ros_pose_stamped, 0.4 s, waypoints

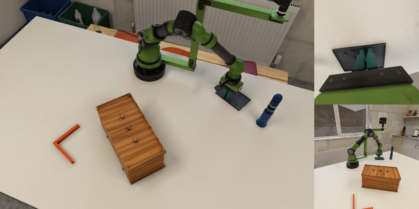R 31 424 16, -7 3 -100, -39 -92 0, 10. Camera 871 370 1014, -54 -20 -82, -36 93 1
pose: {position: {x: 0.0311, y: 0.4243, z: 0.0160}, orientation: {x: -0.979, y: 0.199, z: 0.037, w: 0.007}}
gripper: {position: 0.0100}

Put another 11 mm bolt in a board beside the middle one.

pose: {position: {x: 0.0302, y: 0.4240, z: 0.0140}, orientation: {x: -0.979, y: 0.202, z: 0.035, w: 0.007}}
gripper: {position: 0.0000}
